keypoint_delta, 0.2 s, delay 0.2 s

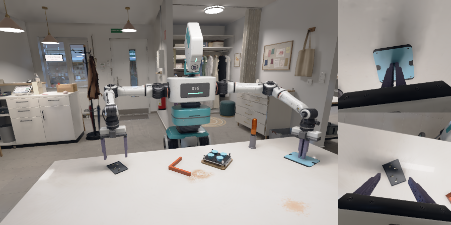R -306 459 905, 0 100 0, 98 0 19, 100. L 770 516 960, 0 100 0, 50 0 -86, 7. Base. Camera 535, -1 24 97, 100 2 0

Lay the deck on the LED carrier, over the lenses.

R500500500496500499504500501 L500457500497499506503499494 B500500500
